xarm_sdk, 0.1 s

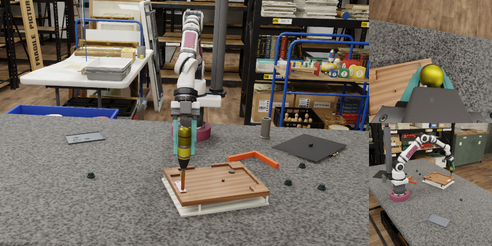R 587 -7 175, 45 3 -89, 7 -100 0, 37. Camera 1596 27 608, -94 -3 -33, -5 100 4
arm.set_servo_cartesian([587.1, -6.7, 175.0, 179.8, -27.1, 4.1])
arm.set_gripper_position(388)

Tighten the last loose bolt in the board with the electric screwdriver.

arm.set_servo_cartesian([586.2, -6.5, 176.0, 180.0, -26.8, -3.2])
arm.set_gripper_position(5)
